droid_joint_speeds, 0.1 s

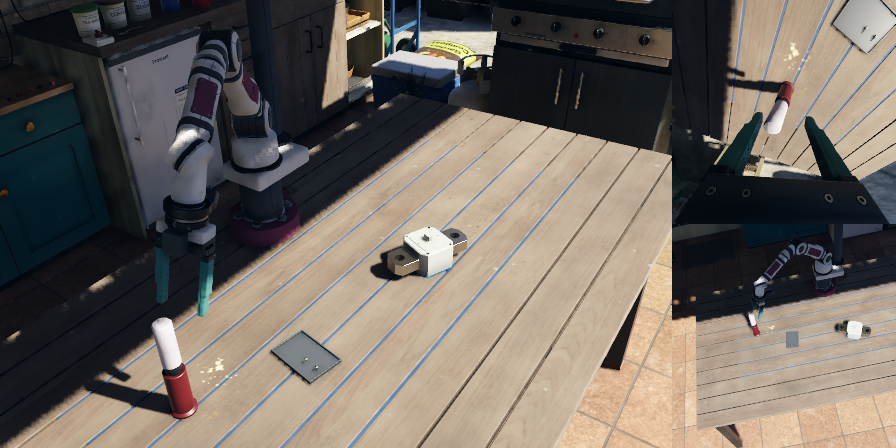R joints 55 38 71 -32 72 3, 268 -455 215, -4 -25 -97, 95 28 -11, 62. Camera 943 -900 860, -52 65 -56, 80 60 -4

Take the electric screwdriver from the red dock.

[0.30, -0.11, 0.26, 0.66, -0.50, -0.75, 0.22]
